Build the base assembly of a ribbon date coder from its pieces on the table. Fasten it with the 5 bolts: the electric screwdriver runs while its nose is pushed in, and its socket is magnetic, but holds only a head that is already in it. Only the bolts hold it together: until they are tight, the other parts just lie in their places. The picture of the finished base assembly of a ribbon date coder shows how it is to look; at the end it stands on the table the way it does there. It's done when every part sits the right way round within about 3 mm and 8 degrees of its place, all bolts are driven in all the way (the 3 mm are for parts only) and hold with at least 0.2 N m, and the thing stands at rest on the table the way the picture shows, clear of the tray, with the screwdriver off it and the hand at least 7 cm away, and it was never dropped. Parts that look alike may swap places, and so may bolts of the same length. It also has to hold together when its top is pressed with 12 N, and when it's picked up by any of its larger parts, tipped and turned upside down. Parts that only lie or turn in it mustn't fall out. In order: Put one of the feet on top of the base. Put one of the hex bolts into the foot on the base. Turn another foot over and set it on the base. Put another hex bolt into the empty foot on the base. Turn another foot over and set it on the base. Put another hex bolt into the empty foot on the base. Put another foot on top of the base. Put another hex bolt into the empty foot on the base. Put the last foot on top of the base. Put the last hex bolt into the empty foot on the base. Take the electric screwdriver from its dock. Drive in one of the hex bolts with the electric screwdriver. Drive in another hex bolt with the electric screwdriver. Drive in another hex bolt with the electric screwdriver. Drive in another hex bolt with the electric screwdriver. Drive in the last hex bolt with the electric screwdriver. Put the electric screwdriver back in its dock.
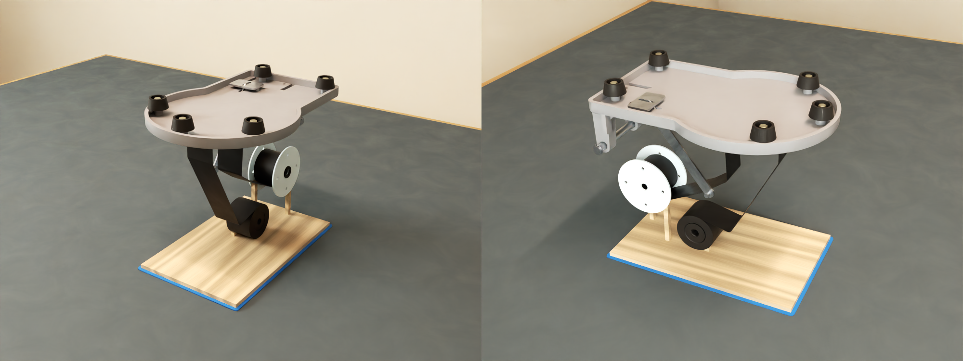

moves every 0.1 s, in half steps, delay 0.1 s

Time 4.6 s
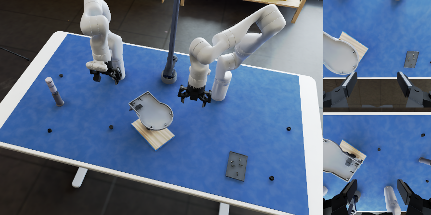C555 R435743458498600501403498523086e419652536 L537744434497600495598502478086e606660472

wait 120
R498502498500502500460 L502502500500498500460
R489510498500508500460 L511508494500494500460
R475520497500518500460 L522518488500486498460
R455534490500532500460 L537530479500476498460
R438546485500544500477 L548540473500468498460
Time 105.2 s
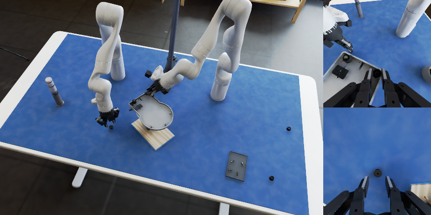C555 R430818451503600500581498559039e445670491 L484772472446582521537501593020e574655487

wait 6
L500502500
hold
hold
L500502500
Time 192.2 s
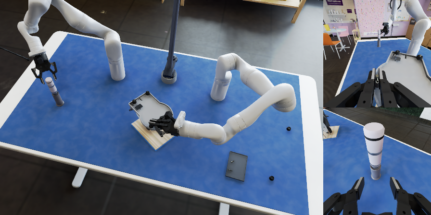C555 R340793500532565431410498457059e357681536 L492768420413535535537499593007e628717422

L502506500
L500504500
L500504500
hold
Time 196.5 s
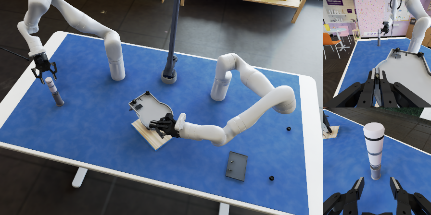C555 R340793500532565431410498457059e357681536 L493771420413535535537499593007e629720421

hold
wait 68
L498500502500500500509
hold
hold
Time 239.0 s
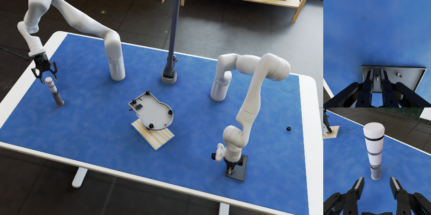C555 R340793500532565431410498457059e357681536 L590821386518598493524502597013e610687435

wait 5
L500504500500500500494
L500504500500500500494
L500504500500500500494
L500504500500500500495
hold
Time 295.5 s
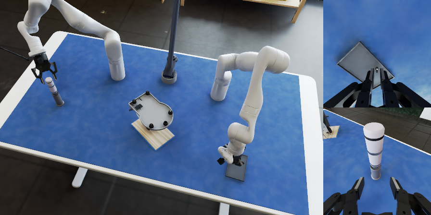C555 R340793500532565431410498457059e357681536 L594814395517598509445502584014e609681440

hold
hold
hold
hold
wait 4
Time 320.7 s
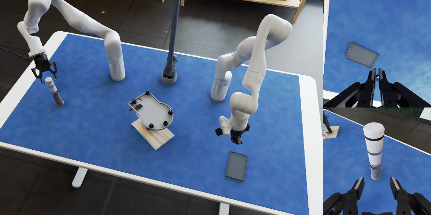C555 R340793500532565431410498457059e357681536 L589779409517598505484498599007e610663467

L462410544512528520500
L457420541512526530500
L448428536513524538500
L439436532515524548500e542506508
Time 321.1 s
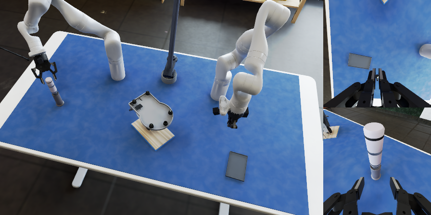C555 R340793500532564431410498457059e357681536 L580759418505600507506492600007e610657481

L428440530515526556500
L415456524514524561500
L401472515512520563500
L397494503514514564500
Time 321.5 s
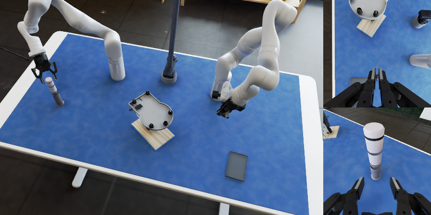C555 R340793500532564431410498457059e357681536 L566747425471594518528491595007e619659482

L400516490514508564500
L406538479516504562500
L409552469519500559500
L420556466519496555500
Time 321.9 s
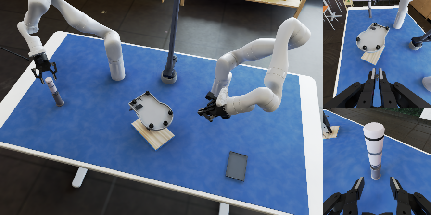C555 R340793500532565431410498457059e357681536 L543751422432567531539498592007e638680457

L435554470518496550500
L454542474513496536500
L470530481509496525500
L484516489505496513500
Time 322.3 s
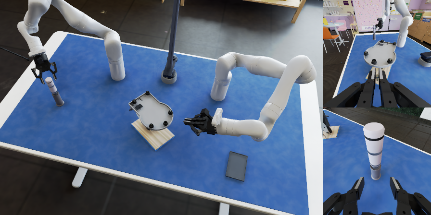C555 R340793500532565431410498457059e357681536 L531761416415540535538499592007e647704440

hold
hold
hold
hold
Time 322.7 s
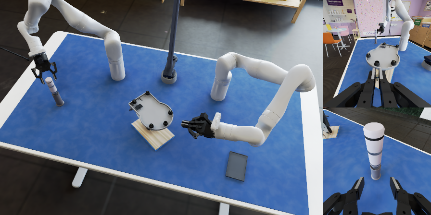C555 R340793500532565431410498457059e357681536 L530763416413536535537499593007e648706439

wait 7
L496500501
L489500504
L476500511
L461500518
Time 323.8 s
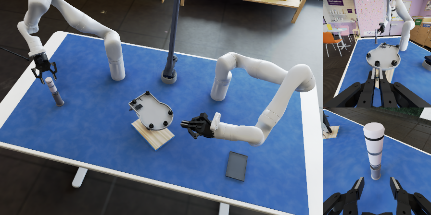C555 R340793500532565431410498457059e357681536 L529763416413536535537499593007e647706439

L448500524
L438500528
L440504526
L447508522
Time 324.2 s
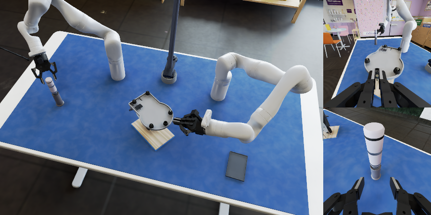C555 R340793500532565431410498457059e357681536 L517763421413536535537499593007e641705435

L465514517
L480516510
L491516504
L498514500
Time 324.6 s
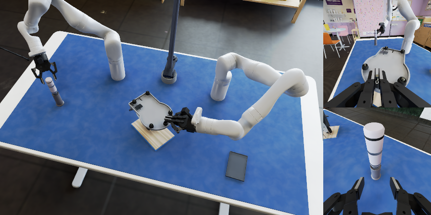C555 R340793500532565431410498457059e357681536 L510766424413536535537499593007e639707433

L502510500
L502508500
L502506500
L502506500
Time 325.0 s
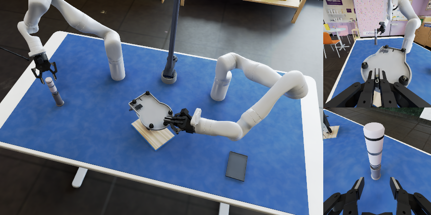C555 R340793500532565431410498457059e357681536 L510768424413536535537499593007e639709432

hold
L500502500
hold
L500502500
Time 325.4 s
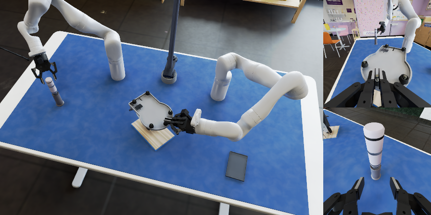C555 R340793500532565431410498457059e357681536 L510769424413536535537499593007e639709432

hold
hold
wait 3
L500500498
L500502498
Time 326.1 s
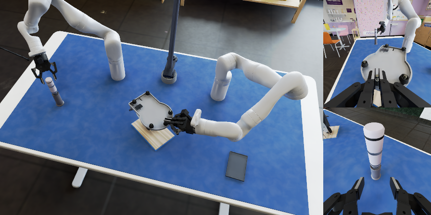C555 R340793500532565431410498457059e357681536 L510769424413536535537499593007e639709431

L500506500
L500508500
L502506500
hold
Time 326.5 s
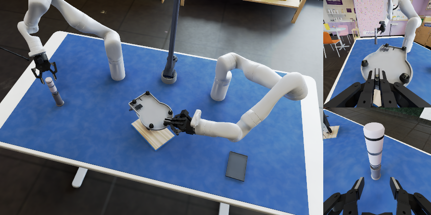C555 R340793500532565431410498457059e357681536 L510770424413536535537499593007e639710431

L500502500
L498502502
hold
L496500503
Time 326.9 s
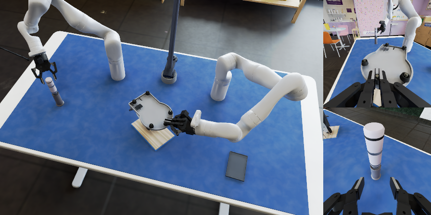C555 R340793500532565431410498457059e357681536 L510771424413536535537499593007e639710431

L496500499
hold
L501500496
hold
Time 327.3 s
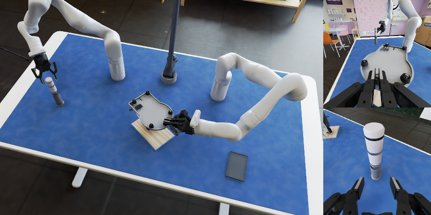C555 R340793500532565431410498457059e357681536 L510771424413536535537499593007e639710431

L504502497
L504502499
L502502500
L500502500
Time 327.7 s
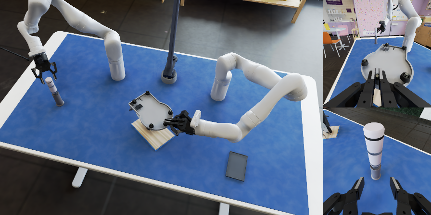C555 R340793500532565431410498457059e357681536 L510771424413536535537499593007e639710431

hold
L500502500
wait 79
R502502498
R505504495
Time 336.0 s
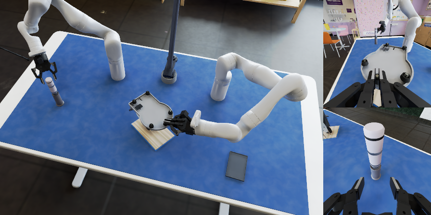C555 R340793500532565431410498457059e357681536 L510771424413535535537499593007e639711431

R512506486
R516506479
R521506470
R522508465
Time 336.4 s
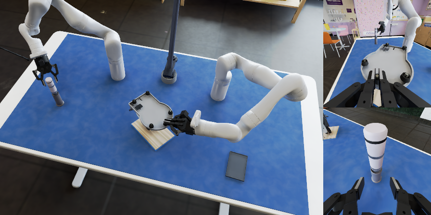C555 R343794496532565431410498457059e358680534 L510771424413535535537499593007e639711431

R521508461
R520506464
R516504466
R513504473
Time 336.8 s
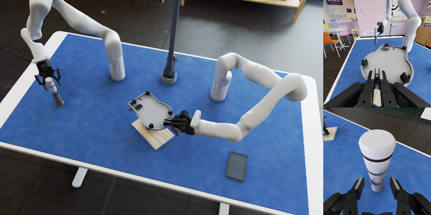C555 R347796488532565431410498457059e360679530 L510771424413535535537499593007e639711431

R512502479
R507502484
R504500491
R502500498
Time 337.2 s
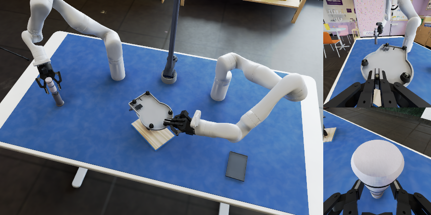C555 R349796485532565431410498457059e361679528 L510771424413535535537499593007e639711431

hold
hold
R498500500500500500460
R498500500500500500460
R500500500500500500460
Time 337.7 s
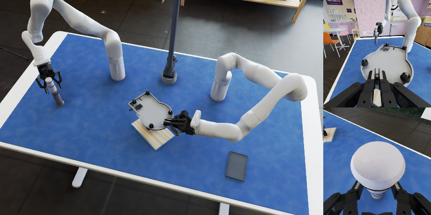C555 R349796485532565431410498457044e361679528 L510771424413535535537499593007e639711431

R500500500500502500465
hold
R500500500500500500500
hold
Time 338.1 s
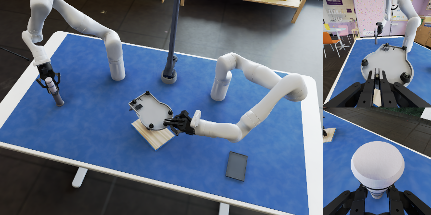C555 R349796485532565431410498457035e362679528 L510771424413535535537499593007e639711431

hold
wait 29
L500500500500500500509
hold
hold
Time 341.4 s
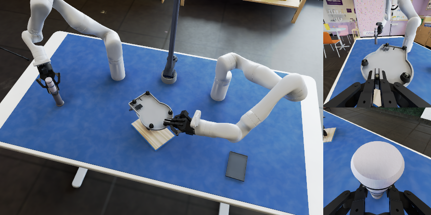C555 R349796485532565431410498457035e361679528 L510771424413535535537499593007e639711431

hold
hold
R500496500 L500494500
R500488500 L502488502
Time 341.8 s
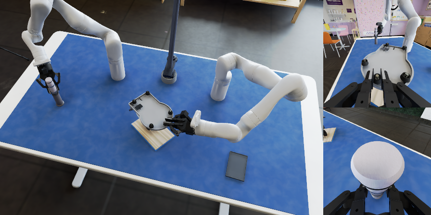C555 R349796485532565431410498457035e361679528 L510771424413535535537499593016e639711431

R502472500 L515476501497500496500
R502454500 L531464502496498491523
R502434498 L551452502495494485500
R502418498 L572446505494494479500
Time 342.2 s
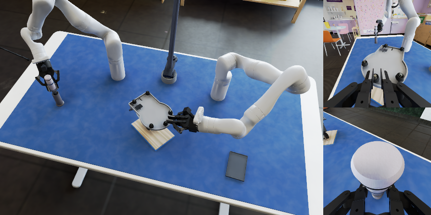C555 R350789485531565431409498458035e365675529 L515765424414540533536499593016e640704435

R507410493500496502500 L586442504493492475500
R513412483502494502500 L595442506491490473500
R527422470505490503500 L597444508490490471500
R547432457505484505500 L595444506491490473500
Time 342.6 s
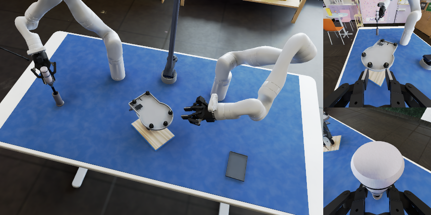C555 R351771482532567433411498455035e378666530 L533752426421557524529499596039e642682458

R559446444505478507500 L587448506493492475500
R566452439506474509500 L578456505494492479500
R574460439508474509500 L556468506495494485500
R578462440508474509500 L537480501496496491500
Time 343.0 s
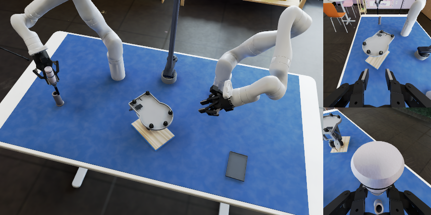C555 R368759469540572443421495439035e397658529 L552741427431571514521500598039e635664485

R581464442505474507500 L516490501499500494500
R585466443505472505500 L506496499
R590470448505472503500
R595470453505472503500
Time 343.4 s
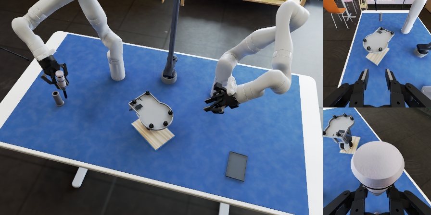C555 R384754459546576453433495426035e405656529 L554740427433573513520501598039e633663487

R596474457505472503500
R596476457504472501500
R596480461504472499500
R600482467504472499500
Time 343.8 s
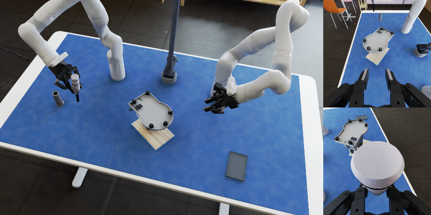C555 R405749451553578467450497414035e412654528 L554740427433573514521500598039e633663487

R600484471502474500500
R601484475502472498500
R604484478501472496500
R606488480501472496500
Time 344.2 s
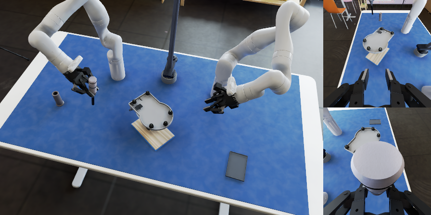C555 R431745445560578482471500404035e416655524 L554740427433573514521500598039e633663487

R605488484501472494500
R604488488501474494500
R602490493500474492500
R605492496500472490500
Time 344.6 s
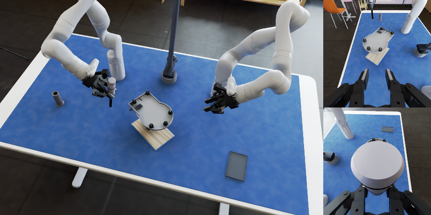C555 R454743443565576495491501400035e419656518 L554740427433573514521500598039e633663487

R604496503500474490500
R607494508498474490500
R608492512498474488500
R607494514500476488500
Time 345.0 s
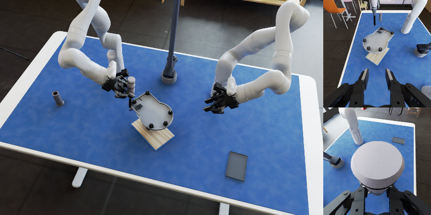C555 R477742446570571508511501401035e422658511 L554740427433573514521500598039e633663487

R595496517500478488500
R582496515498482488500
R557498510498488490500
R538498507499492494500
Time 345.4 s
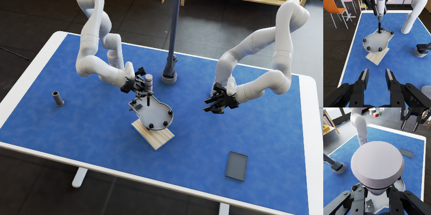C555 R493741449573566517524499403035e424660507 L554740427433573514521500598039e633663487

R517498503
R504498501500498498500
hold
hold
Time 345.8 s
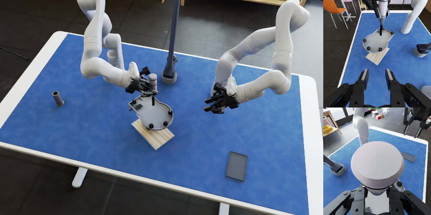C555 R497741450574564519527498404035e425661505 L554740427433573514521500598039e633663487

hold
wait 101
R497498507
R495498517
R488496533
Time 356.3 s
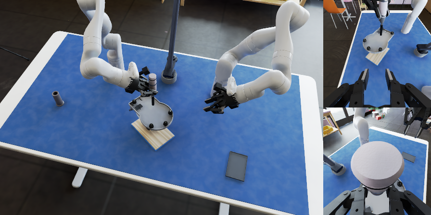C555 R496741451574564519527498404035e425661505 L554740427433573514521500598039e633663487

R481492548
R476492566
R474492578
R475494574
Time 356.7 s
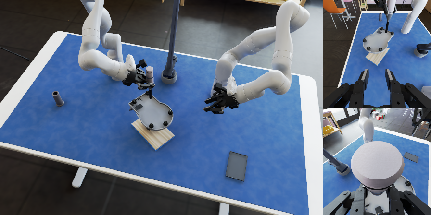C555 R492740462575564519526498404035e424657515 L554740427433573514521500598039e634663487

R479496561
R484500542
R491502526
R496504511
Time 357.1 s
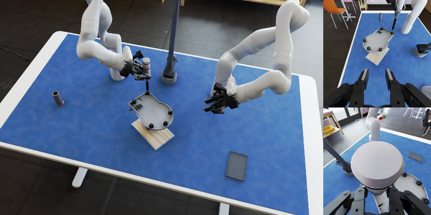C555 R488740474574564519526498404035e424653527 L554740427433573514521500598039e634663487

hold
hold
R500500500
hold
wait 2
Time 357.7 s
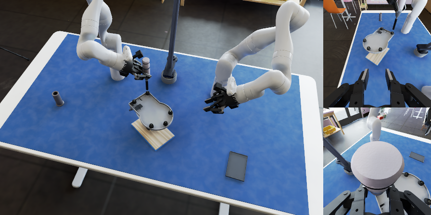C555 R488741475574564519527498404035e424653527 L554740427433573514521500598039e633663487

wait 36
R498502500
R498508500
R500512500
R500512500
R500510500
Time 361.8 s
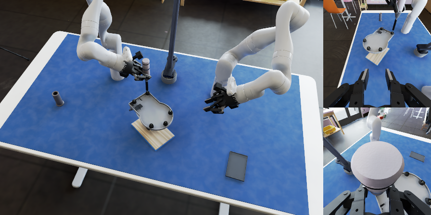C555 R488742475574564519526498404035e424653527 L554740427433573514521500598039e633663487

R498506500
R498504500
R500504500
hold
